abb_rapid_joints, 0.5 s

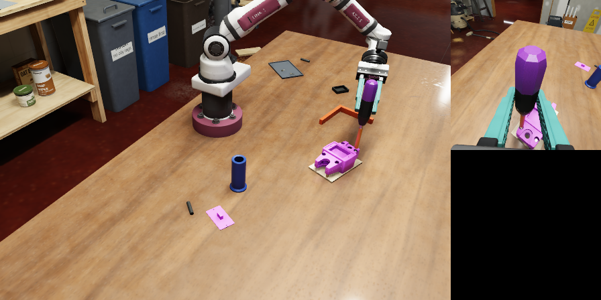R joints -30 47 83 -87 99 -78, 460 35 952, 20 -84 -50, -97 -23 0, 32. Camera 630 -968 1528, -42 68 -61, 85 53 0
MoveAbsJ [-30.3,47.4,82.9,-86.9,98.8,-77.8], vmax, fine, tool0;
g_MoveTo 32.1;

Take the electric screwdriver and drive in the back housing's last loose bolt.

MoveAbsJ [-30.3,48.2,82.6,-86.9,98.5,-77.1], vmax, fine, tool0;
g_MoveTo 0.0;
